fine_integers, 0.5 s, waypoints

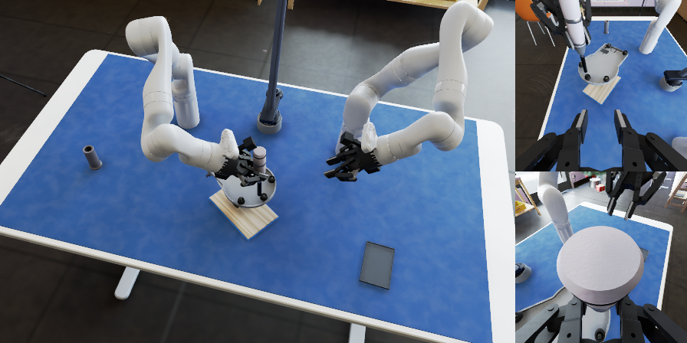R 478 66 341, -39 67 -63, 87 50 0, 35. L 418 270 350, 0 -72 -70, -100 0 0, 39. Camera 1166 220 1309, -57 -13 -81, -24 97 2
47751,6628,34093,-11609,-20064,-5505,3455,41787,27013,34984,17516,-17507,7381,3862

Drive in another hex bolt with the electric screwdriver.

50184,1851,35657,-11607,-20119,-5531,0,41769,27036,34986,17519,-17507,7383,3863
